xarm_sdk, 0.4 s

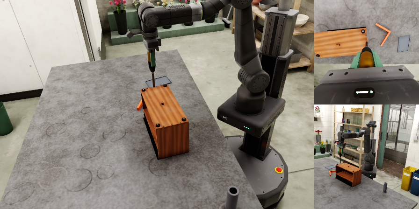R 428 -329 320, 1 -2 -100, -52 -85 1, 32. Base. Camera 1167 478 867, -55 -60 -59, -69 72 -8
arm.set_servo_cartesian([428.4, -329.3, 320.4, 179.4, -0.8, -31.2])
arm.set_gripper_position(251)
base.move(0.0, 0.0, 0.0)

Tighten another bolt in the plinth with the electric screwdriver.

arm.set_servo_cartesian([428.3, -329.4, 316.7, 180.1, -0.7, -31.3])
arm.set_gripper_position(0)
base.move(-0.1, 0.0, 0.0)
